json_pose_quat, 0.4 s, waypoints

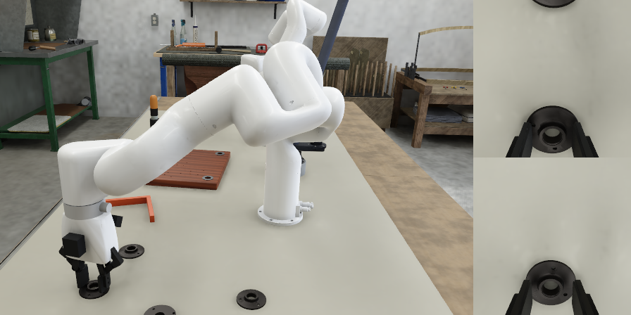R 159 -696 39, 0 0 -100, -100 0 0, 42. L 464 682 30, 0 1 -100, -97 26 0, 42. Camera 164 1414 565, 2 -94 -34, -100 -3 2
{"right": {"position": [0.159, -0.696, 0.039], "rotation": [0.000, -0.708, 0.706, -0.001], "gripper": 0.042}, "left": {"position": [0.464, 0.682, 0.030], "rotation": [0.000, -0.610, 0.792, 0.003], "gripper": 0.042}}

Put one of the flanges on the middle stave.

{"left": {"position": [0.464, 0.682, 0.031], "rotation": [0.001, -0.610, 0.792, 0.003], "gripper": 0.017}}
